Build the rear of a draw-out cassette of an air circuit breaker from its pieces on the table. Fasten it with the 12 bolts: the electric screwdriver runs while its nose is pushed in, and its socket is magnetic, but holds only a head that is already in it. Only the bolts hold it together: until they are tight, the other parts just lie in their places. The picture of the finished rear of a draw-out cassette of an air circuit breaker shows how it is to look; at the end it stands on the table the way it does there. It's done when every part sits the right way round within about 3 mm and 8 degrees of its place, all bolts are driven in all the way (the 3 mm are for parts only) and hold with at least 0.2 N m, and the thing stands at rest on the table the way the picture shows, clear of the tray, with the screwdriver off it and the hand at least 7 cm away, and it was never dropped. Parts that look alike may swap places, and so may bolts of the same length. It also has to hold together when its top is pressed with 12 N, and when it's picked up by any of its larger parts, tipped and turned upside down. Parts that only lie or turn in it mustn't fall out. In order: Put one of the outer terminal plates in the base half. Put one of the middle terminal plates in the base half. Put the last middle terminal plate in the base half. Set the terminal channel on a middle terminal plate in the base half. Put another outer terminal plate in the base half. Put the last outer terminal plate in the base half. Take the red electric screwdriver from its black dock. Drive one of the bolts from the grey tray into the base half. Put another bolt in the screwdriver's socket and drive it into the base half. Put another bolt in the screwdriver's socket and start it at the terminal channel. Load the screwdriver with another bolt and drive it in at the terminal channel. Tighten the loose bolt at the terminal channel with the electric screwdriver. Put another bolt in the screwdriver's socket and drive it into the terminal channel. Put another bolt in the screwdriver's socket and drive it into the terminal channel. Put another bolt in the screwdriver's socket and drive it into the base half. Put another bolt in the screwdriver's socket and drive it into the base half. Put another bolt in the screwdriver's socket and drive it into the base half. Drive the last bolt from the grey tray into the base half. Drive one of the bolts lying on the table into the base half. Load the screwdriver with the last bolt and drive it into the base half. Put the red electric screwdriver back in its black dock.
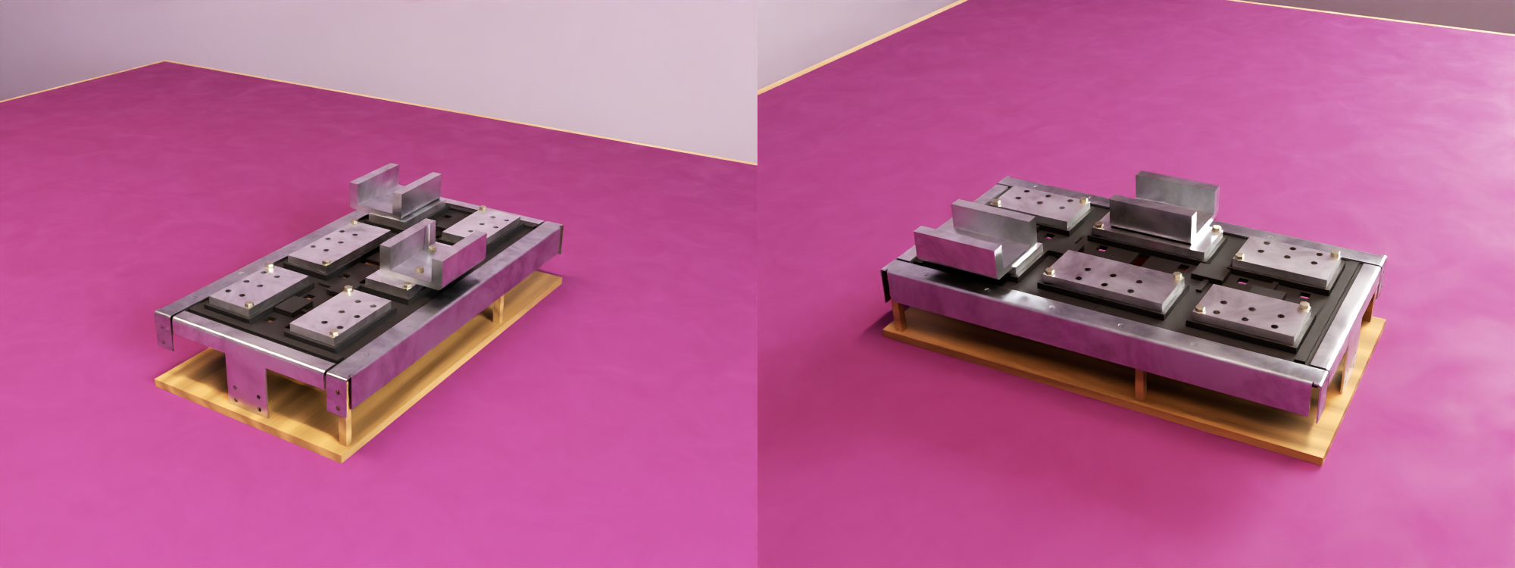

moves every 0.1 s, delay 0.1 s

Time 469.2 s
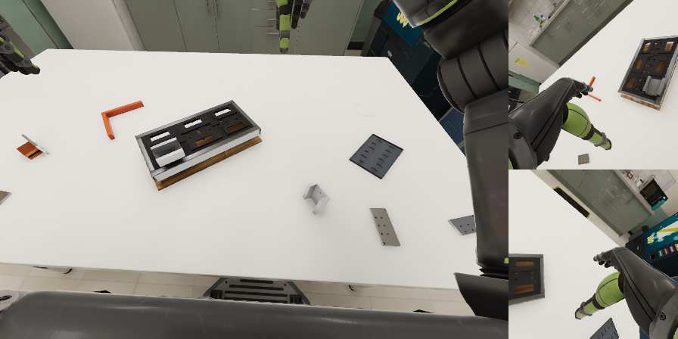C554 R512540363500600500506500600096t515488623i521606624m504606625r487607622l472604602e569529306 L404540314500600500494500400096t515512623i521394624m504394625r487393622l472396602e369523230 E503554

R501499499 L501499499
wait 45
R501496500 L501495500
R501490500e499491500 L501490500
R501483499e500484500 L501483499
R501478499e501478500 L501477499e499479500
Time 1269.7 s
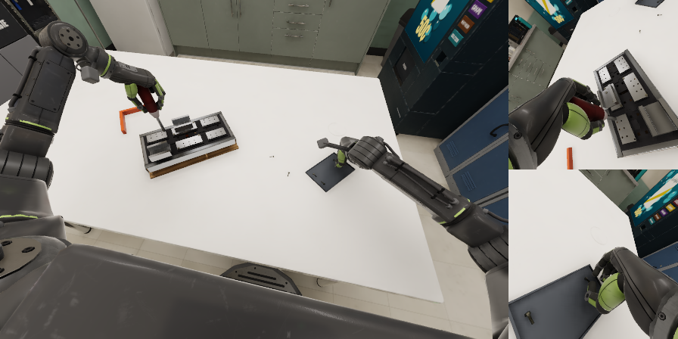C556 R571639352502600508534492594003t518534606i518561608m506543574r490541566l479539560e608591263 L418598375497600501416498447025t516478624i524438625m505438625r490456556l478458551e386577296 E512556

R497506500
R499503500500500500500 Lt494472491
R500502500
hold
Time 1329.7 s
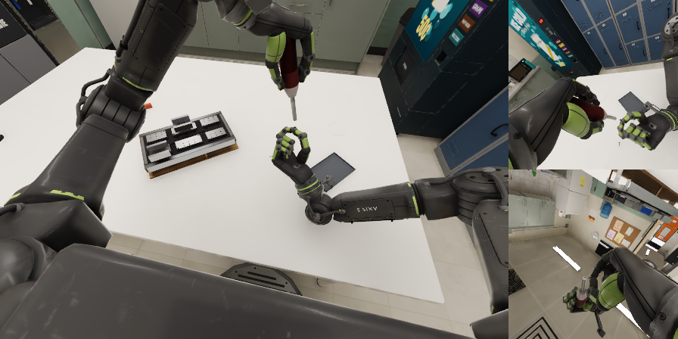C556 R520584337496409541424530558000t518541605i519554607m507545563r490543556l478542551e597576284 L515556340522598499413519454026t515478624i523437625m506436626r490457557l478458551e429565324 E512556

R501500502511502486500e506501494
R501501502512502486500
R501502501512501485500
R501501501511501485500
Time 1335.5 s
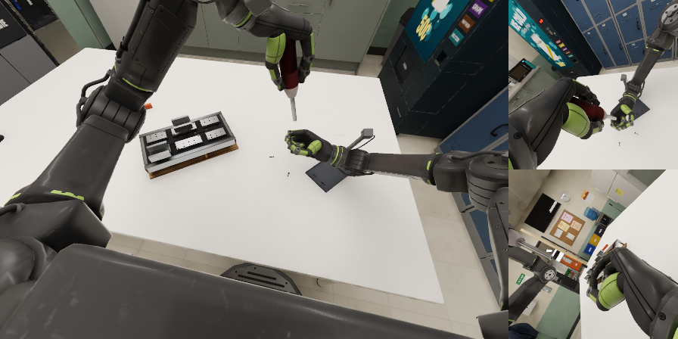C556 R520605340410482461460500592000t518541606i519553607m507545563r490543556l478542551e597567286 L516556340522598499413519454026t515478624i523437625m506436626r490457557l478458551e428565323 E512556

L505507500500496505500
L508513501499495507500
L511520501499493510500
L513524501500492512500
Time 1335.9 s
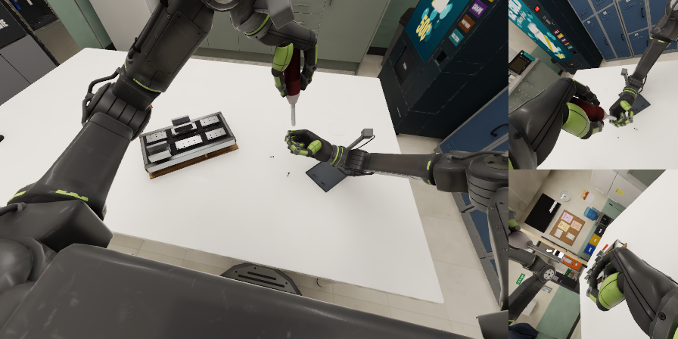C556 R520605340410482461460500592000t518541606i519553607m507545563r490543556l478542551e597567286 L518562341513599499415511449026t515478624i523437625m506436626r490457557l478458551e431564324 E512556

L512522501500493511500
Rt500505497 L508518501500494509500
L504512500500496505500
L502507500500498503500
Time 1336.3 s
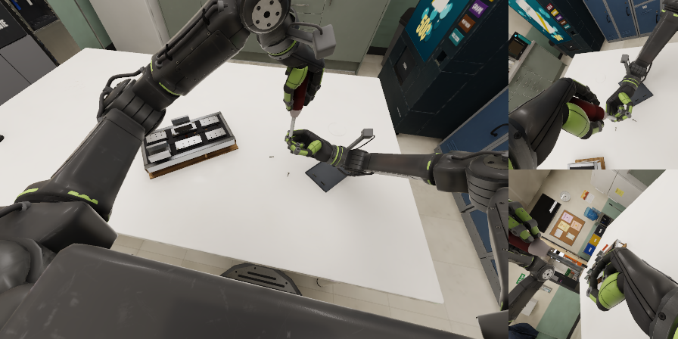C556 R519605340410481461460500592000t518541605i519553607m507545563r490543556l478542551e597567286 L522571342498600500420498440026t515478624i523437625m506436626r490457557l478458551e438563325 E512556

hold
L500500499
hold
hold
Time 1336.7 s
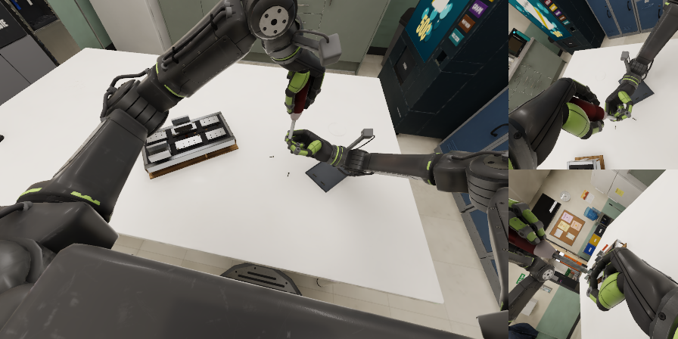C556 R520605340410481461460500592000t518541605i519553607m507545563r490543556l478542551e597567286 L522573342496600499420497440026t515478624i523437625m506436626r490457557l478458551e440563325 E512556

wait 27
R500498500
R500496502501500500500
R500495503
R500495503502500500500
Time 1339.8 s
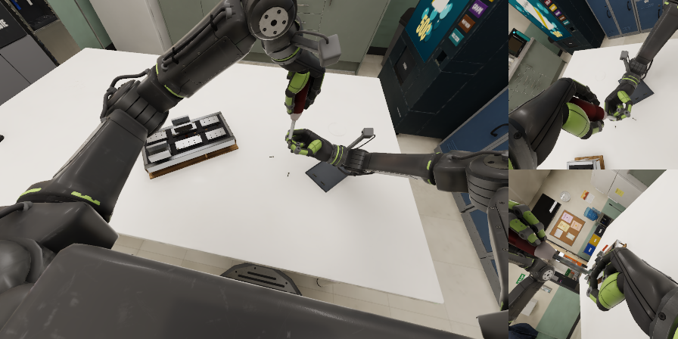C556 R520605340410482461460499592000t518541605i519553607m507545563r490543556l478542551e597567286 L522573342496600499420497440026t515478624i523437625m506436626r490457557l478458551e440563325 E512556

R500495502
R500496501
R500497500
R499498500
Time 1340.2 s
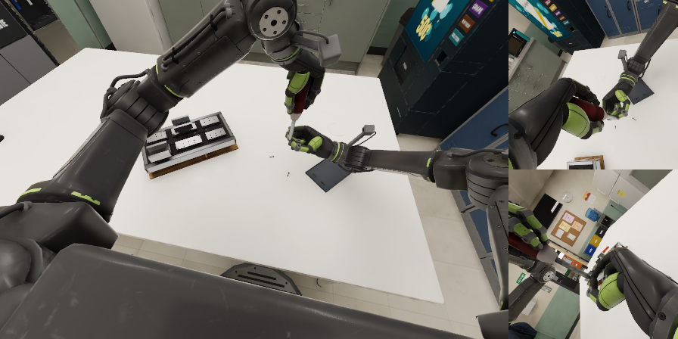C556 R520603341410482461460498592000t518541605i519553607m507545563r490543556l478542551e597567286 L522573342496600499420497440026t515478624i523437625m506436626r490457557l478458551e440563325 E512556

R498498499
R498498498
R500498498
R501498498
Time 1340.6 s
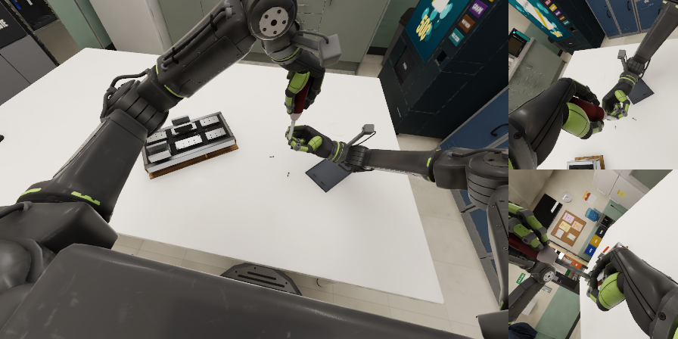C556 R520603342410482461460498592000t518541605i519553607m507545563r490543556l478542551e597567286 L522573342496600499420497440026t515478624i523437625m506436626r490457556l478458551e440563325 E512556

hold
R500498499
R500498500
R499498500
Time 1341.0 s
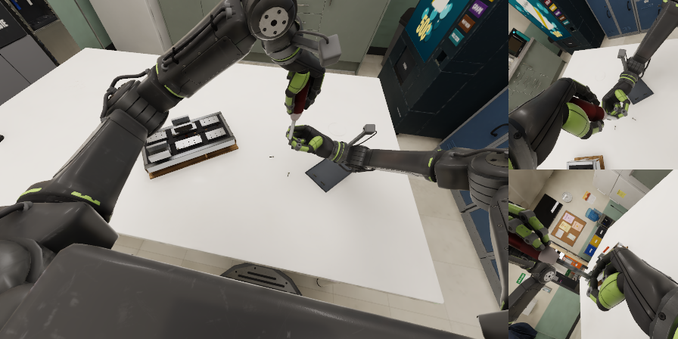C556 R520603341410482461460498592000t518541605i519554607m507545563r490543556l478542551e597566286 L522573342496600499420497440026t515478624i523437625m506436626r490457556l478458551e440563325 E512556

R498498500
R498498498
hold
R501498498
